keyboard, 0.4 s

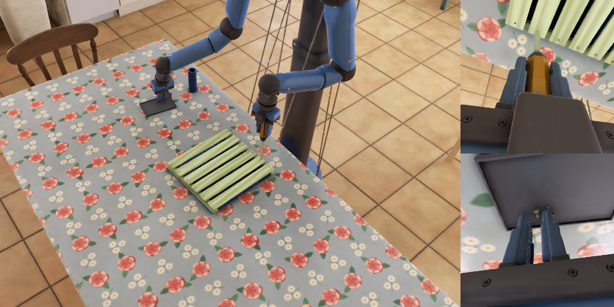R -281 1386 1616, -15 96 24, -85 0 -53, 16. L 157 1218 1233, 0 100 0, -78 0 63, 29. Base. Camera 1414, 2 74 68, 100 -2 0

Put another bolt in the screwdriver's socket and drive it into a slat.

R> f3 L> d1 f4 s1 x28
